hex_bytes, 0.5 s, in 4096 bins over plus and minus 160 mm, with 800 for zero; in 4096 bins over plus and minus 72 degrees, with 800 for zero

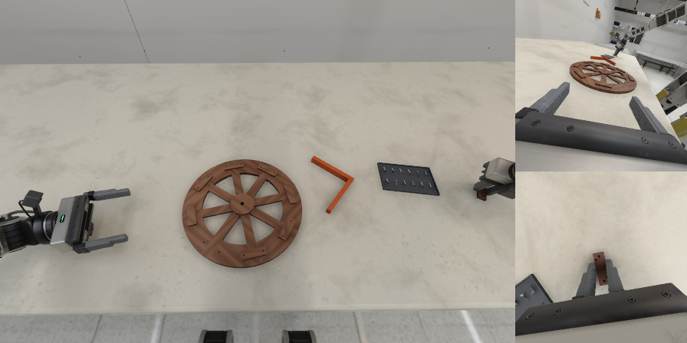R 617 531 341, 17 94 30, 87 0 -50, 18. L -308 482 241, 96 11 27, 27 0 -96, 109. Base. Head 0 53. Camera 547, 0 80 60, 100 0 0

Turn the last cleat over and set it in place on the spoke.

7367806717DD80285EEAC80080080080080080002A800800800800800
